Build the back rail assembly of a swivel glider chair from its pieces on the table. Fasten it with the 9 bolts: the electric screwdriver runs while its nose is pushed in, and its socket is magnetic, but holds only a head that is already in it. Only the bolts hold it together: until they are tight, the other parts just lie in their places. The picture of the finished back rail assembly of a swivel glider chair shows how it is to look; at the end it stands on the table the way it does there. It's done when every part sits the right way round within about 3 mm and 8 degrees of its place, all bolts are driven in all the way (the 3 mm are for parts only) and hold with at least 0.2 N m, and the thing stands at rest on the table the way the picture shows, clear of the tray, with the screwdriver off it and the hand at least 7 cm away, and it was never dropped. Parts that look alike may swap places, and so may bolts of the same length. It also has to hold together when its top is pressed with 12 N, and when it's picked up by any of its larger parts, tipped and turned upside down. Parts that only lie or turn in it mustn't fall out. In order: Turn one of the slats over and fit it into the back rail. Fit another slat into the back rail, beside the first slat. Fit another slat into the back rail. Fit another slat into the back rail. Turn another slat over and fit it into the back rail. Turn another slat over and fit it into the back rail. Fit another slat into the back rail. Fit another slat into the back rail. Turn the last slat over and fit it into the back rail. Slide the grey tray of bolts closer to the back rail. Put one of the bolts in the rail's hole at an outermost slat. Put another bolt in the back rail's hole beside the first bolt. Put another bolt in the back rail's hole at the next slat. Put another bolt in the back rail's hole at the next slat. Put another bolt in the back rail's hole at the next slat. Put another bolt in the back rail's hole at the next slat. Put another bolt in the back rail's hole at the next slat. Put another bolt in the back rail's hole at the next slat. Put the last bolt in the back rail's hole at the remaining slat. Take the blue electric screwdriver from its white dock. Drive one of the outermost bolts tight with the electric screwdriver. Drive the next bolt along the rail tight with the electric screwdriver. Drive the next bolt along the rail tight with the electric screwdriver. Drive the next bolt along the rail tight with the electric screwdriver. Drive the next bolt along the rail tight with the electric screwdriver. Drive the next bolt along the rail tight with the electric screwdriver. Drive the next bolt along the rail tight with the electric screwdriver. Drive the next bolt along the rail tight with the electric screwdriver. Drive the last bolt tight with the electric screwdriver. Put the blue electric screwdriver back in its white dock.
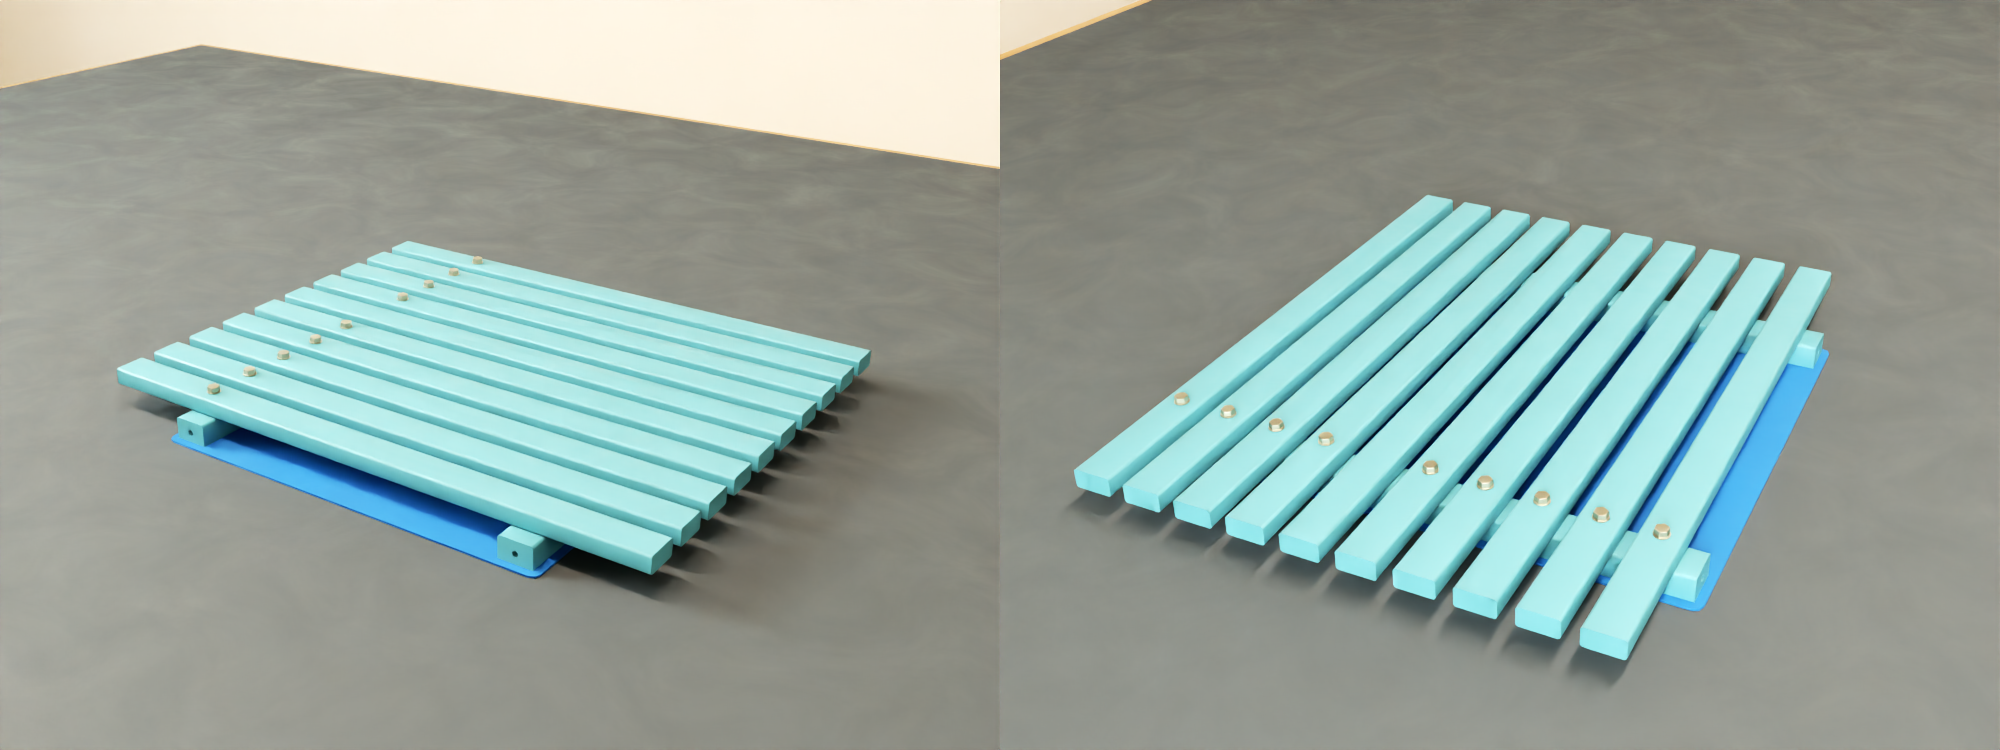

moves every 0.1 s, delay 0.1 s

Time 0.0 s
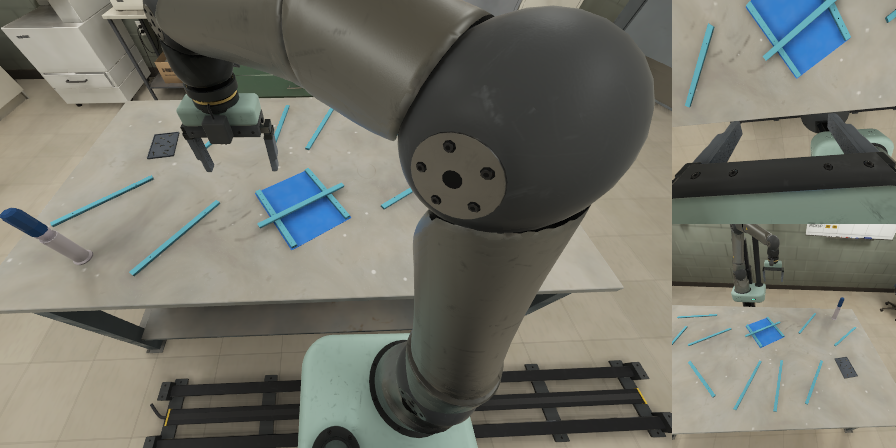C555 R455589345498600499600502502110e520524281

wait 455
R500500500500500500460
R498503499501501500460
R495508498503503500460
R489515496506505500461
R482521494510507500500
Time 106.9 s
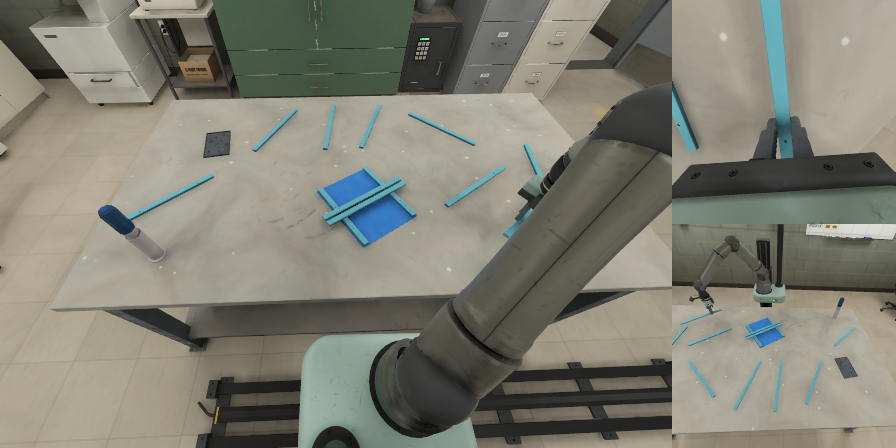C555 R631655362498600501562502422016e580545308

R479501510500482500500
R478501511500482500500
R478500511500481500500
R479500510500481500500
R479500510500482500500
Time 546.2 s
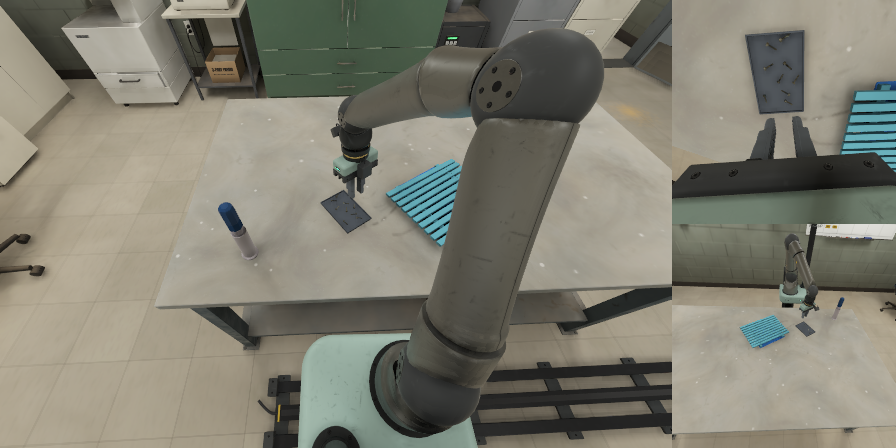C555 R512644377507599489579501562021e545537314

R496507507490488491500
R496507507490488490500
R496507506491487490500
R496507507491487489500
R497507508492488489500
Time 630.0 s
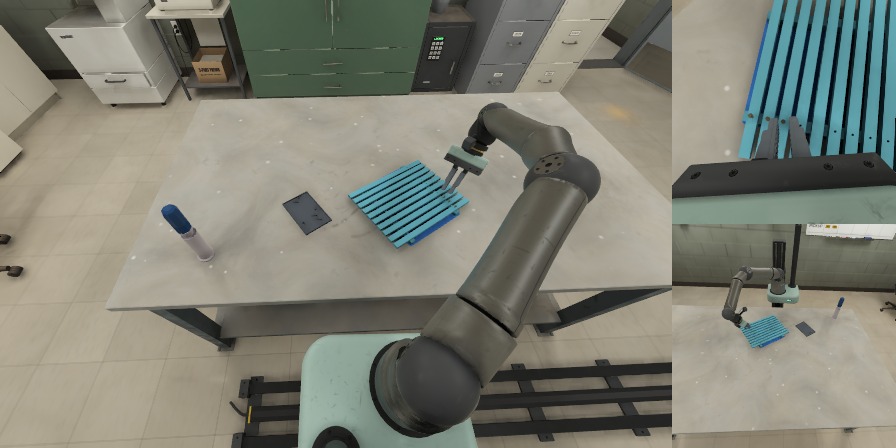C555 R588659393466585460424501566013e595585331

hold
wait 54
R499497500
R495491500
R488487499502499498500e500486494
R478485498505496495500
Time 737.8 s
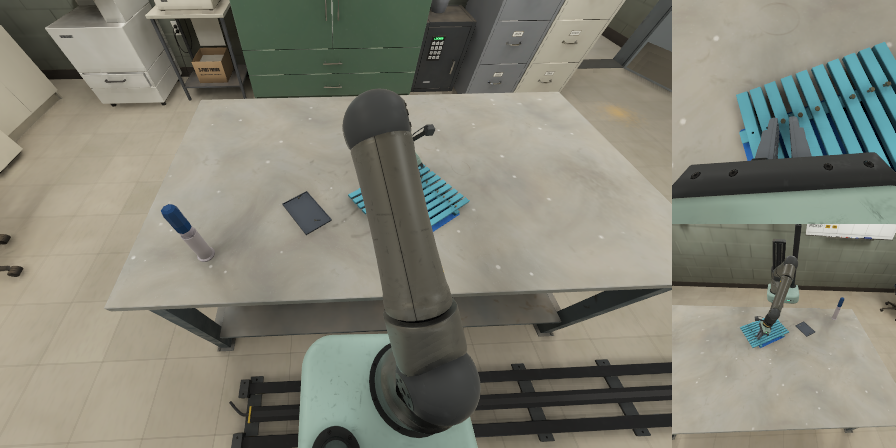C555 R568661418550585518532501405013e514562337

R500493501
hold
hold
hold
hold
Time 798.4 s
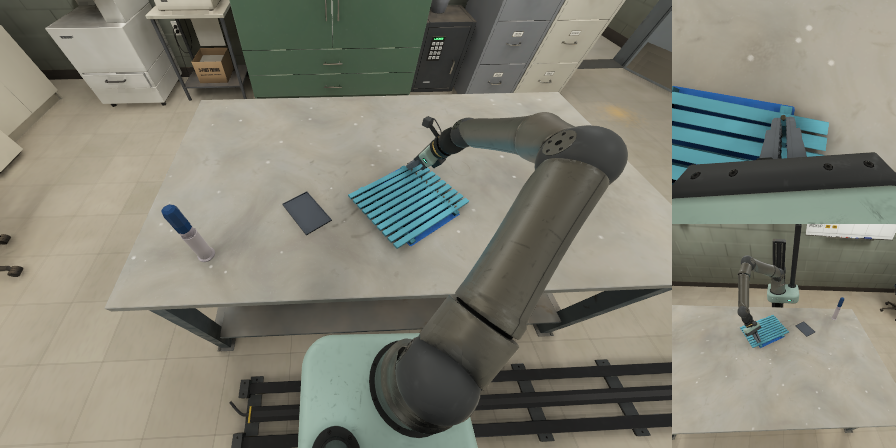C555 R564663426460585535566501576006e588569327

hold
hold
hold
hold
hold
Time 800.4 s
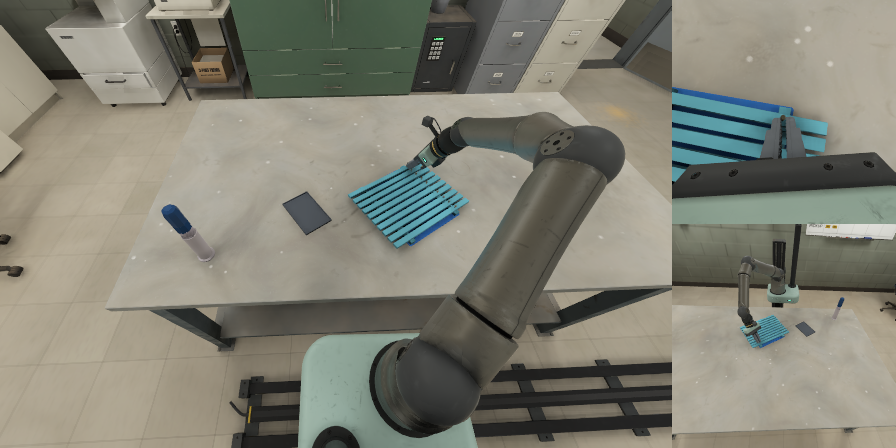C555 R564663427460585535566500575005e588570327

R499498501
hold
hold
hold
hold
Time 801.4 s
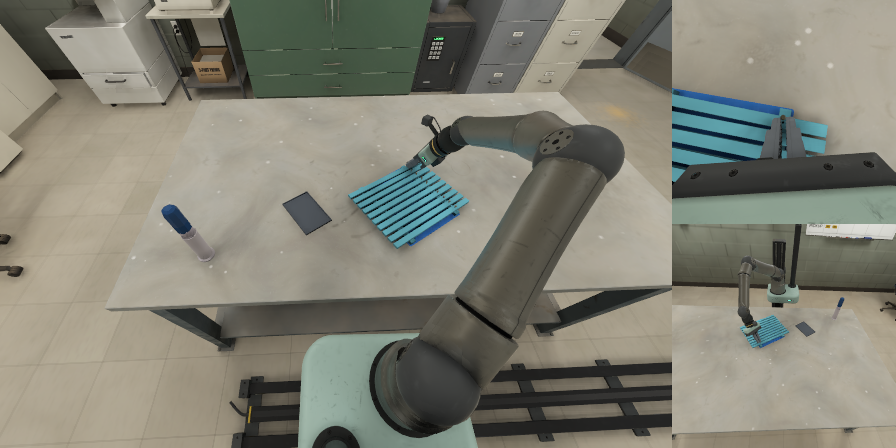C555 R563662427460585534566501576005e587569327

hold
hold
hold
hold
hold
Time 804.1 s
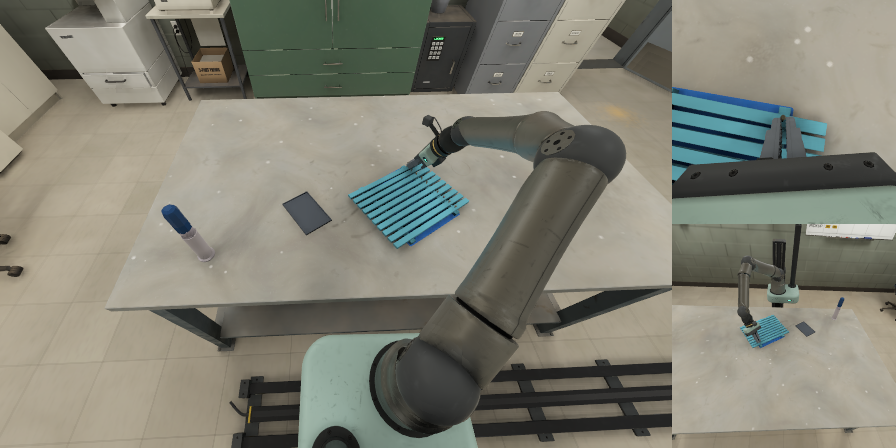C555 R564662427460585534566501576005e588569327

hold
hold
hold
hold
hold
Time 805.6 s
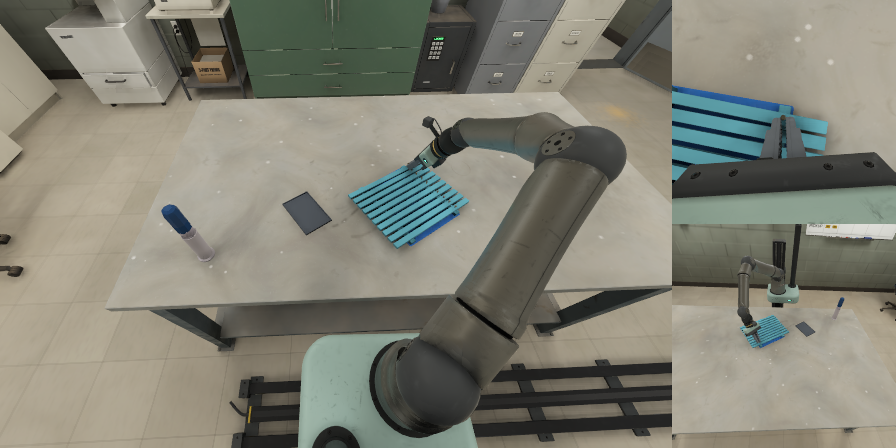C555 R564663426460585534566501576005e588570327

hold
hold
hold
hold
hold
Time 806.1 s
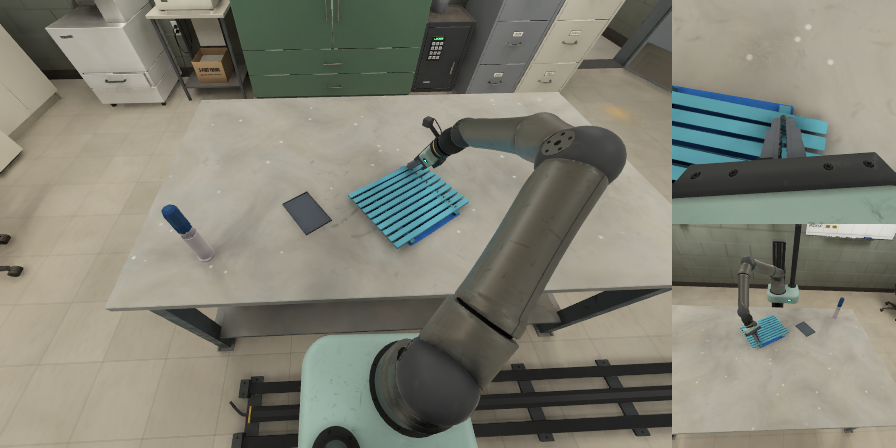C555 R564663426460585534566501576005e588570327

hold
hold
hold
hold
hold
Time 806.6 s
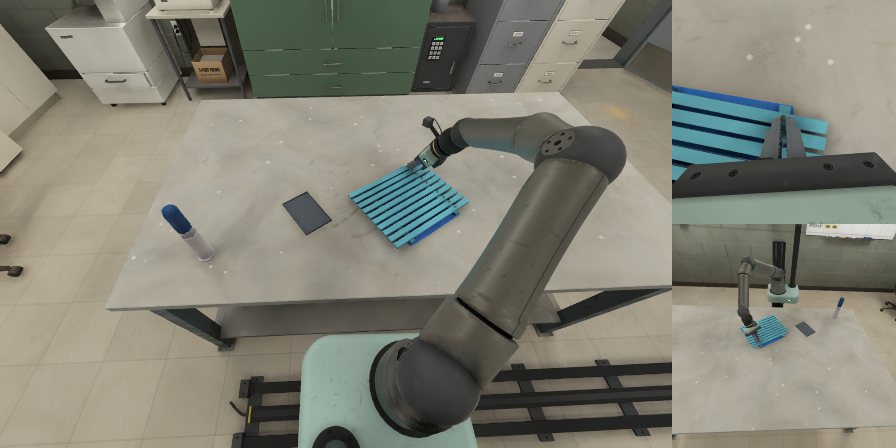C555 R564663426460585534566501576005e588570327

hold
hold
R500501500
R500502500
hold
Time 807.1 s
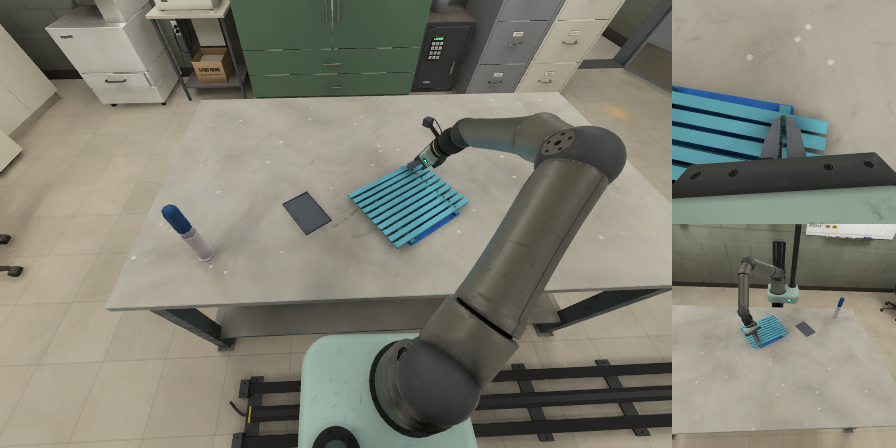C555 R564663427460585534566501576005e588570327

R499501501
R498501502
R498500503
R499500502
hold
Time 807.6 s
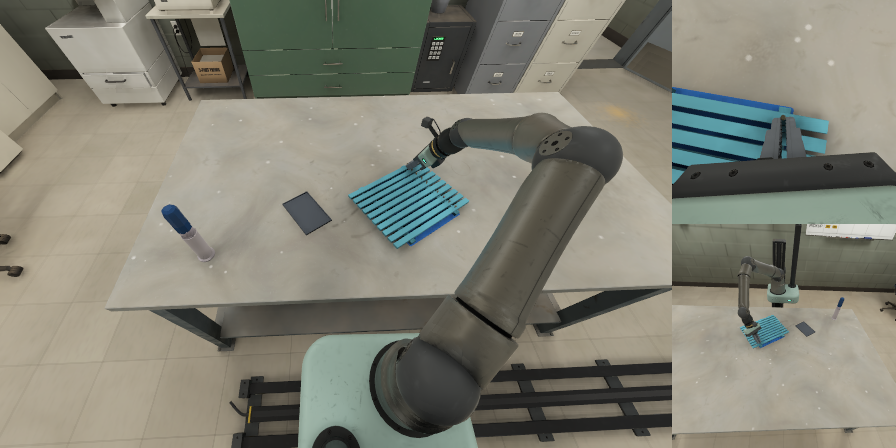C555 R563664427460585534565501576005e588570328

hold
hold
hold
hold
hold
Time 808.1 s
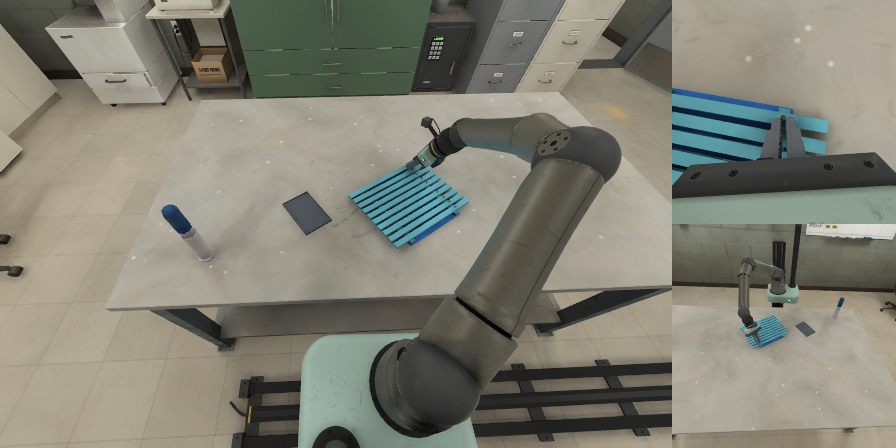C555 R563664427460585534565501576005e588570328

hold
hold
hold
hold
hold
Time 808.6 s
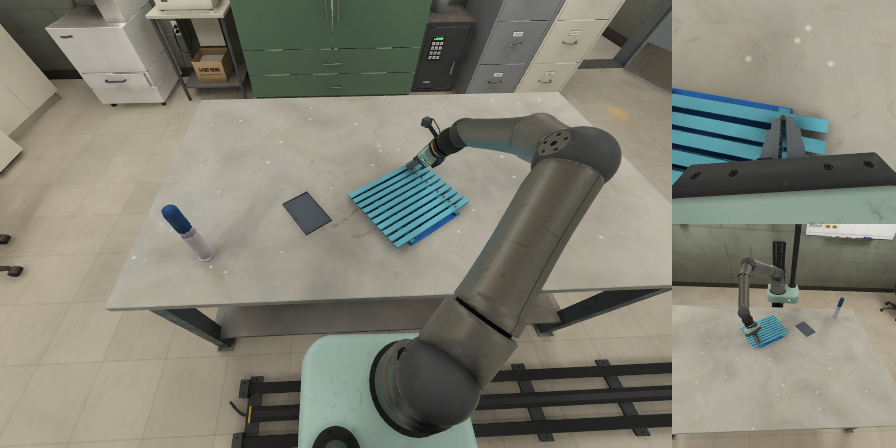C555 R563664427460585534566501576005e588570328

hold
hold
hold
hold
hold
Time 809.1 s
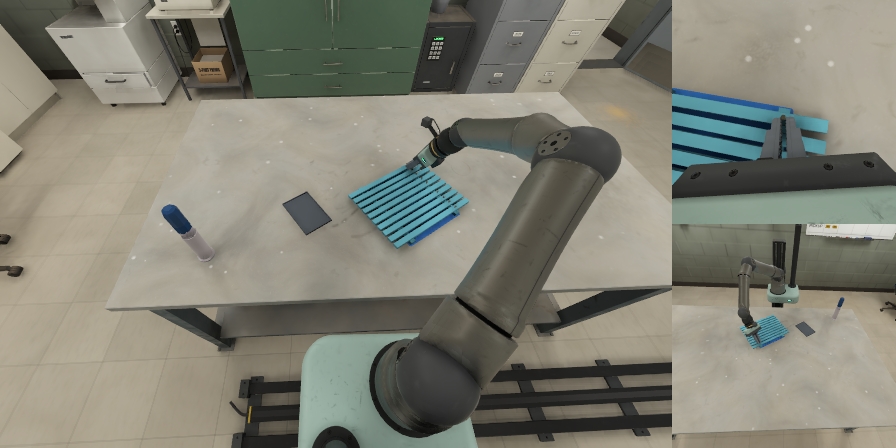C555 R563664427460585534566501576005e588570328

hold
hold
hold
hold
hold
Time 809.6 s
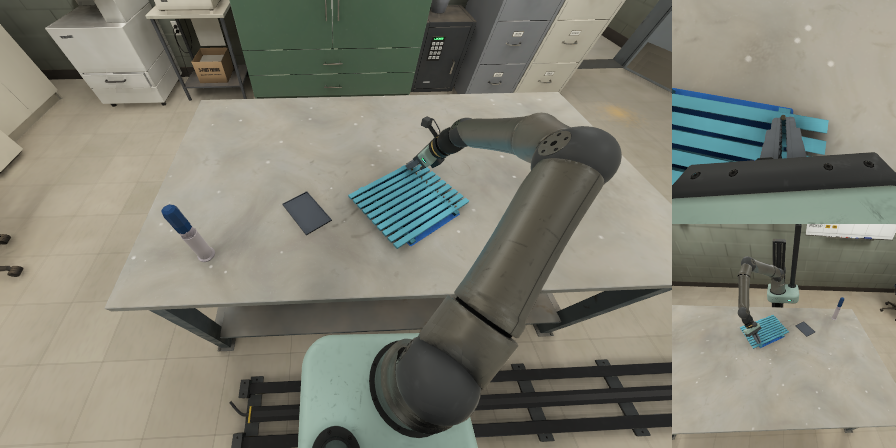C555 R563664427460585534565501576005e588570328

hold
R500500499
hold
hold
hold
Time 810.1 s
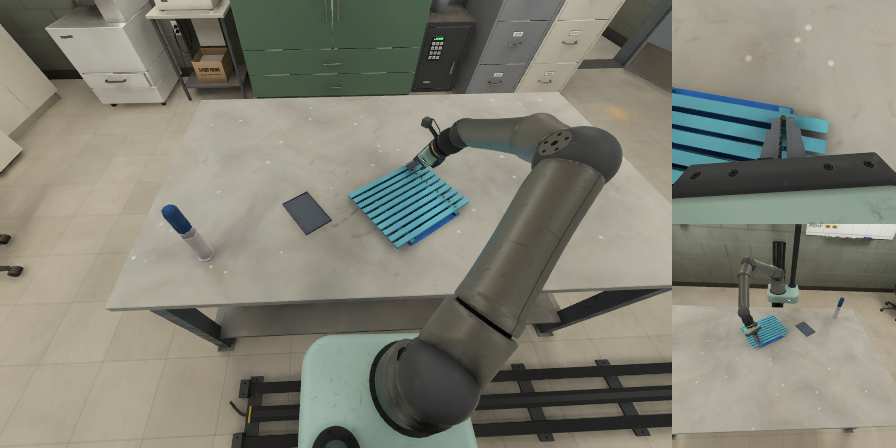C555 R564664427460585534566500576005e588570328

hold
hold
hold
hold
hold
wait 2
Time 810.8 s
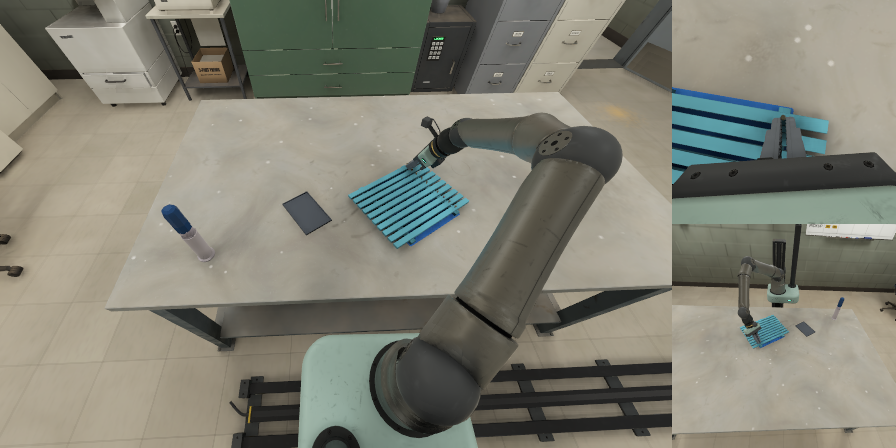C555 R564664427460585534566500576005e588570328

R500500500500500500514
R500500500500500500508
R500499500
R500496500
R501492500
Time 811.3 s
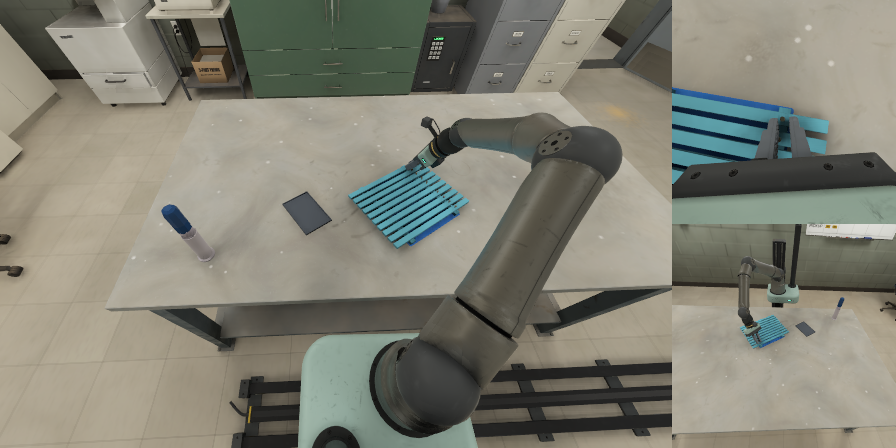C555 R563664427460585534566500576013e588570328

R501490500
R500490500
R500493500
hold
hold
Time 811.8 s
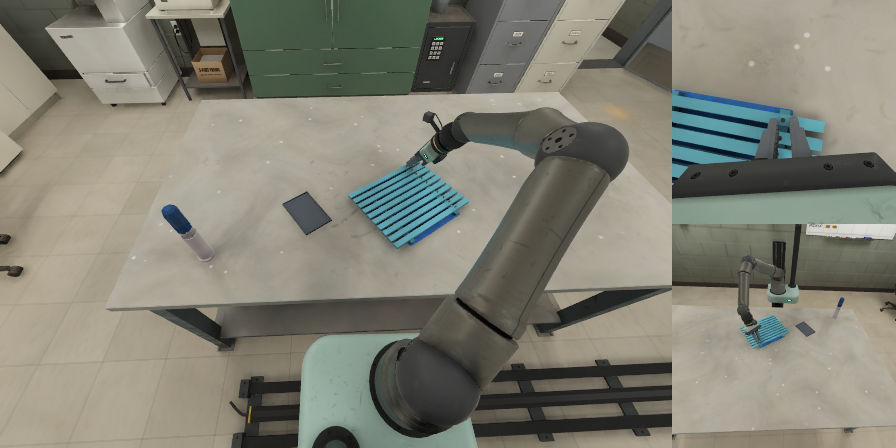C555 R564659427460585534566500575013e587568326

hold
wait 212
R499494500
R497487499
R492476496499500500500
R485468493499500499540
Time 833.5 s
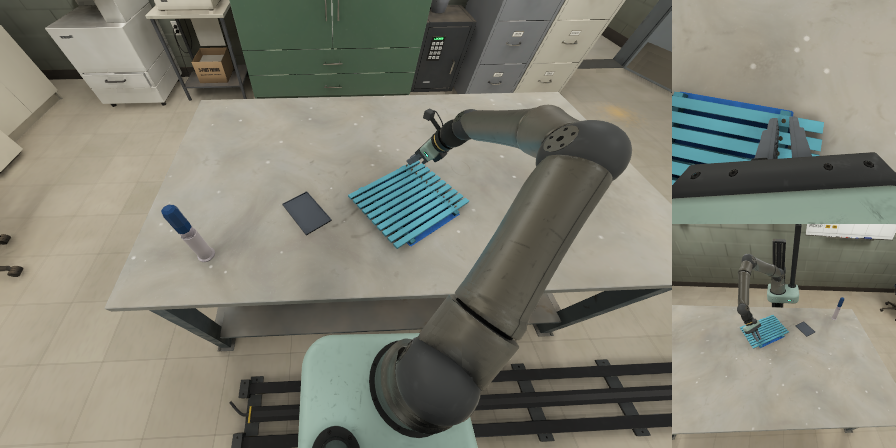C555 R563657427460585534566500575013e586566326

R474468487499500498540
R464474480498501498540
R458481477497502497517
R456486476496501497500
R456488477496501497500
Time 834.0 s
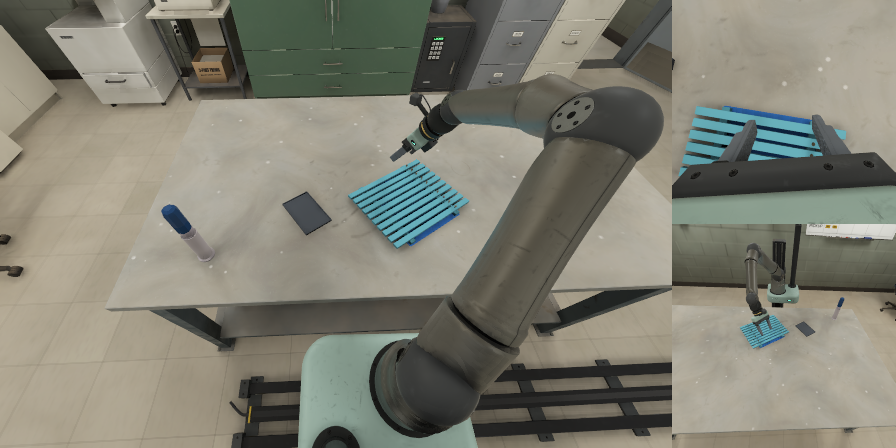C555 R547642419463587532567500574070e575550319

R457488477497502497500
R455487477497502496500
R456488476496501496500
R456488476496501497500
R455487476496501497500
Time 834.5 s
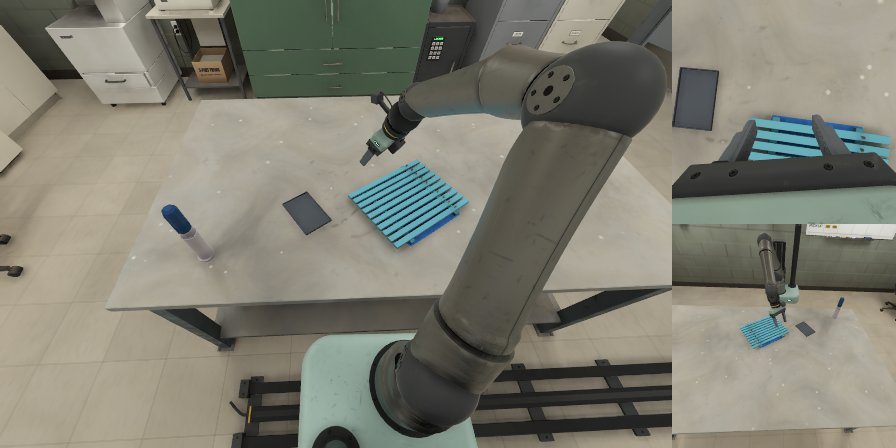C555 R523635406470591528569501572070e557538312

R454487476497501497500
R455487476497502497500
R456486476496502497500
R456485477496501496500
R456486477497501496500
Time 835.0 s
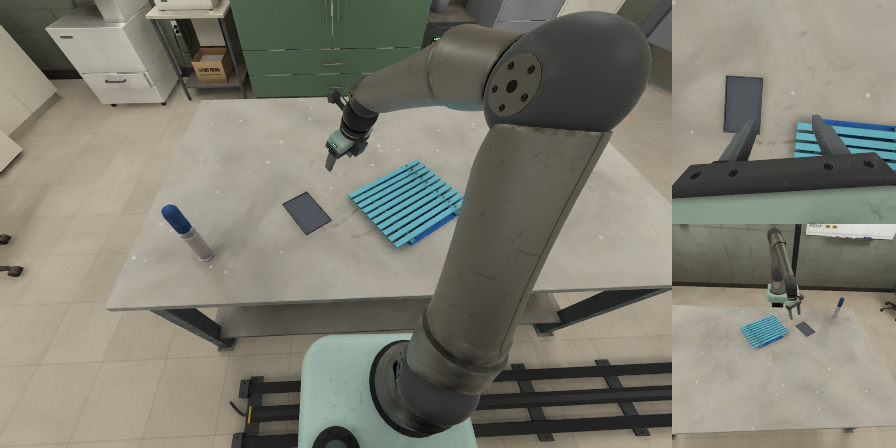C555 R498628393476595522571501570070e542531304

R454488476497501497500
R454488476496501497500
R455487477496502497500
R455487476496502497500
R455488476496501497500
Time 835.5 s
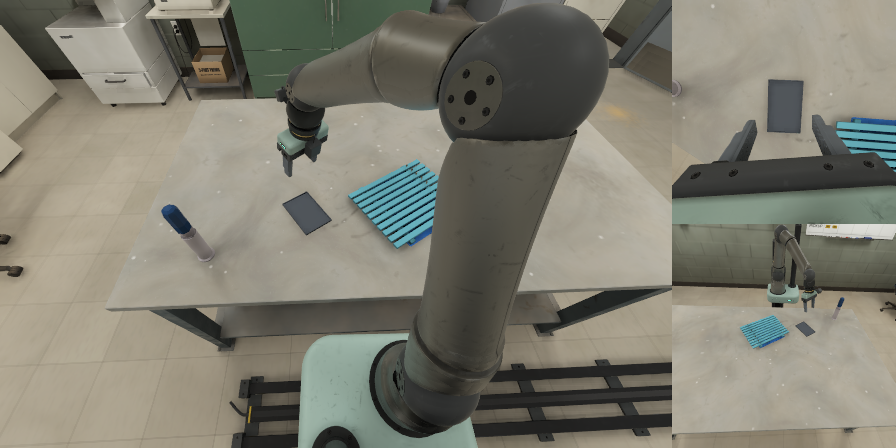C555 R473621380483597517573501568070e530529300

R455489477497501497500
R455488477497502497500
R455488477496502497500
R455488477496501497500e480509510
R456488477496501497500
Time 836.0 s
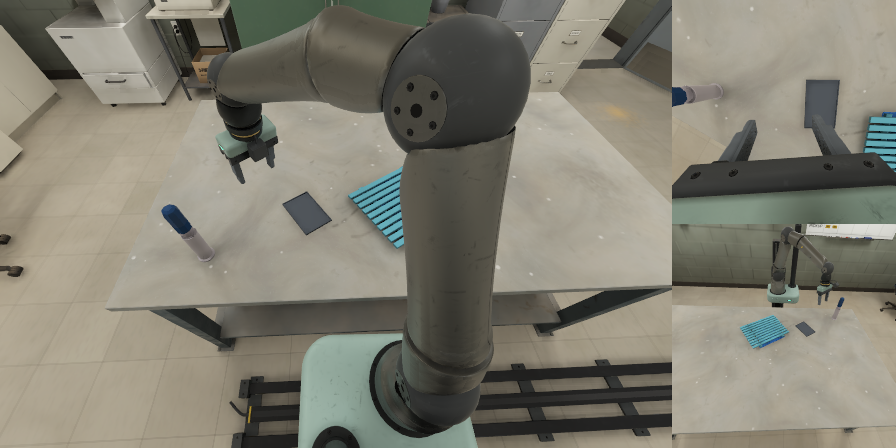C555 R448614367489599510576501565070e519531302

R456487476496502498500
R456487476497502498500
R455487477497501497500
R455488478496501497500
R456490478496501497500
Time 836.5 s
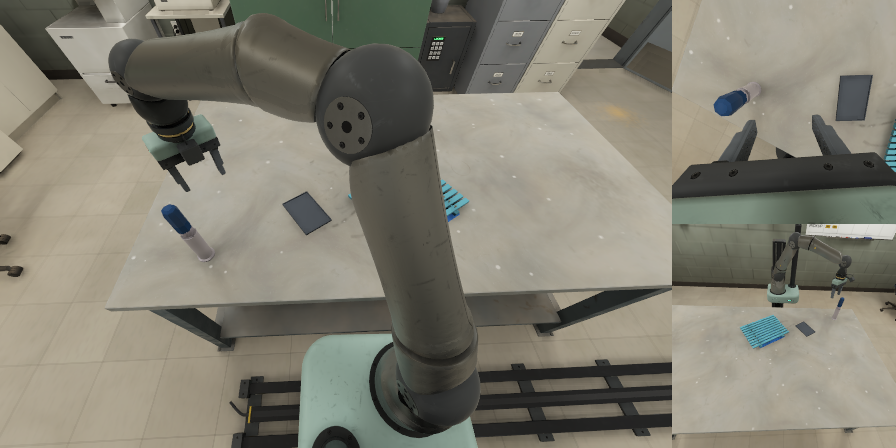C555 R424607354495600504578501563070e505537306

R462499480497501498500
R469511483498501499500
R481517489498501499500
R493517495
R499511500
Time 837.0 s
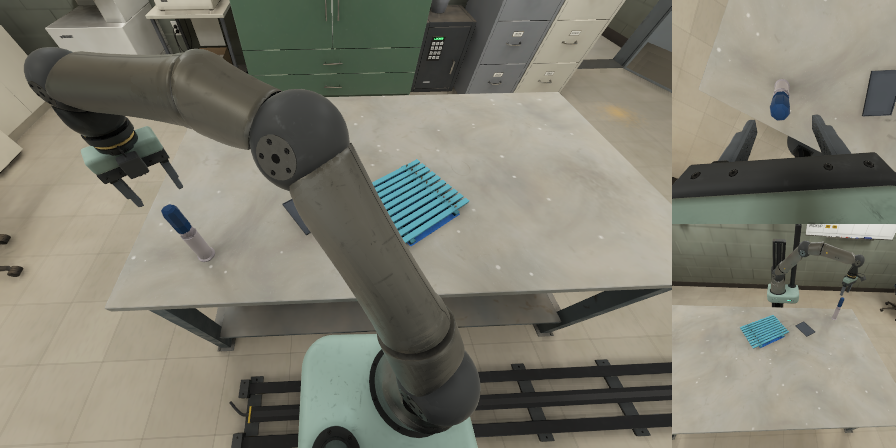C555 R406608344499600498579502561070e489547308

R500504501
hold
hold
hold
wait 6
R500503499500500500490
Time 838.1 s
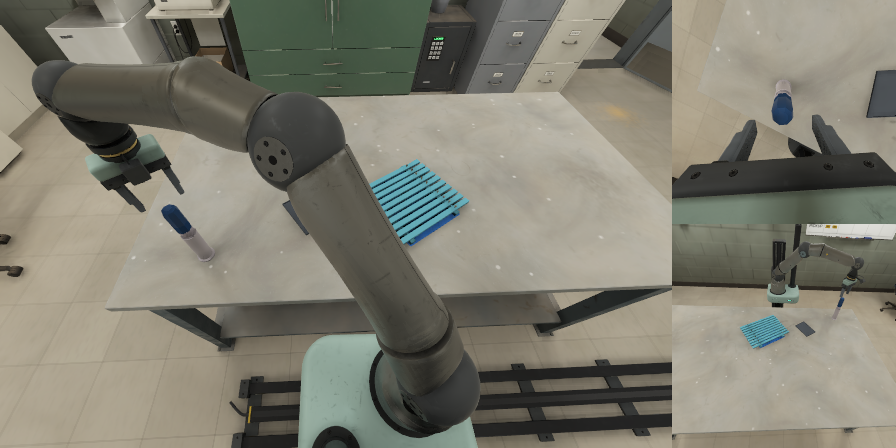C555 R405611344499600498579502561070e489548309

R500508499500501500500
R500515499
R500523499500502500500
R500527499
R500527500500501500500
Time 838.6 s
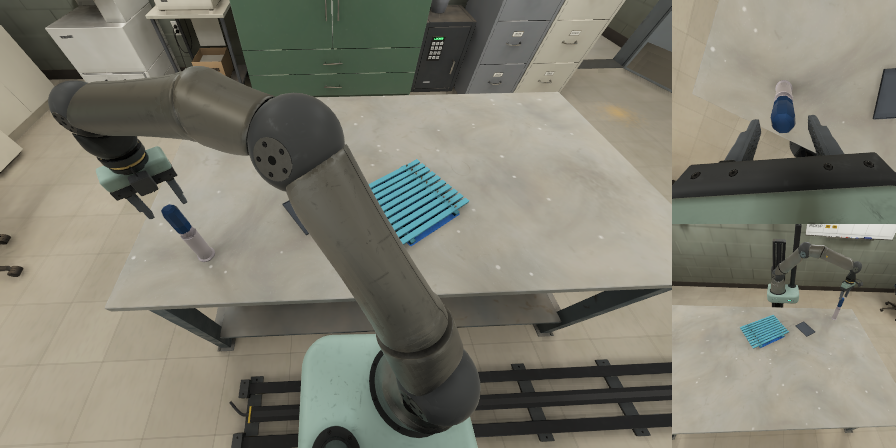C555 R405619343499600498580502560060e489548309

R500527500
R500527500
R500523500
R500517500
R500510500
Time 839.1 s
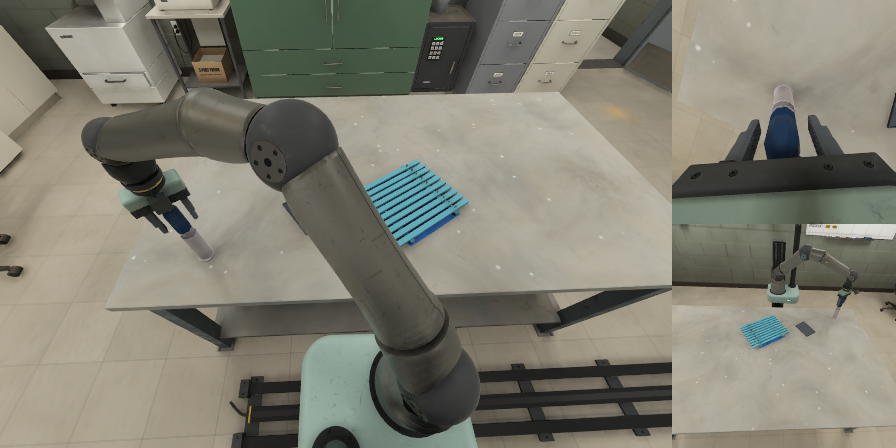C555 R405633343499600498581502559060e487551311

R500504500
hold
R500500500500500500460
R500500500500500500460
R500500500500500500460
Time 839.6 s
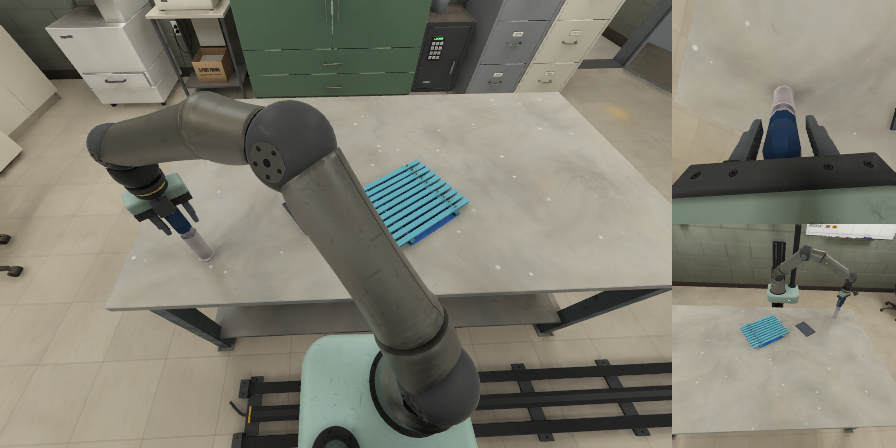C555 R405635343499600498581502559039e487551312

R501501501500500500490
R501501501500500500490
R501501501500500500490
hold
hold
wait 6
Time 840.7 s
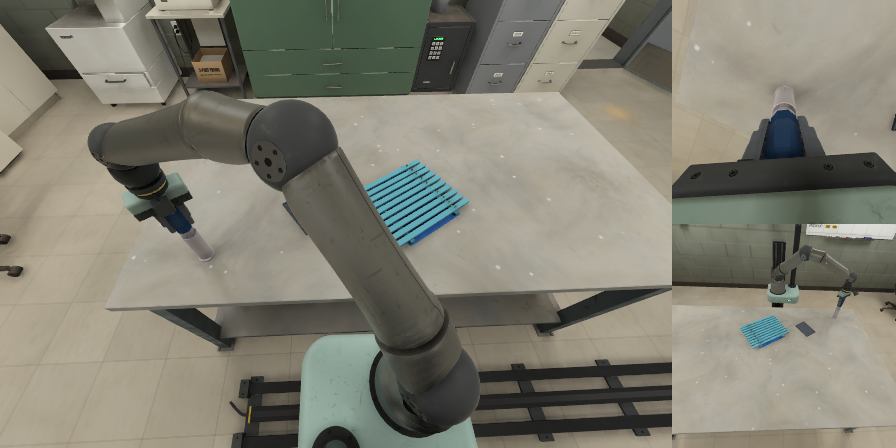C555 R405635343498600498581503559033e487551312

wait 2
R501498501
R500491500
R500479500
R500465499e505494496
R500458499
R501456499
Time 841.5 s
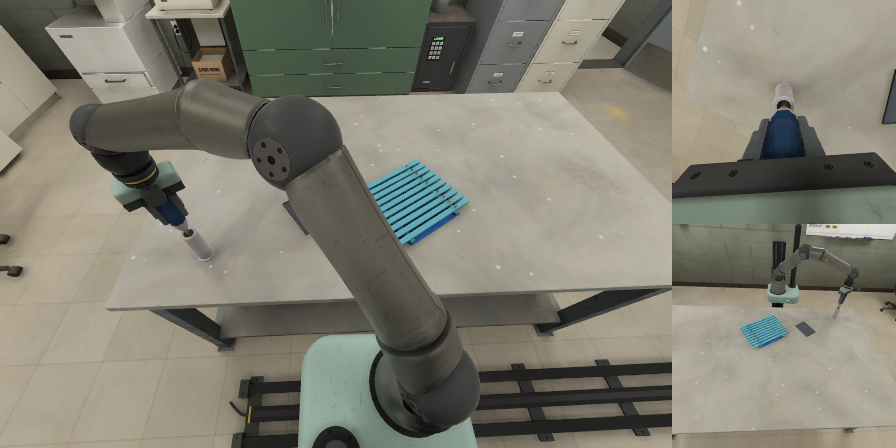C555 R405624343499600498581502559033e488549311

R501457499
R505458503500501500500
R514466509500503500500
R528483518500505500500
R540498524500507500500
